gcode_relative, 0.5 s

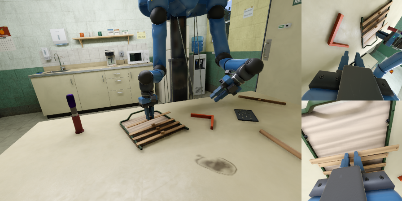R 429 -391 58, 0 2 -100, -33 94 1, 17. L 499 -43 143, -34 -61 -71, -12 -72 68, 22. Base. Camera 1150 -503 412, -93 16 -33, 20 98 -8

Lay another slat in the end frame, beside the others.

T1 G91 G1 X-1.1 Y-2.0 Z-0.8 A-0.4 B0.3 C-0.2 S0.4
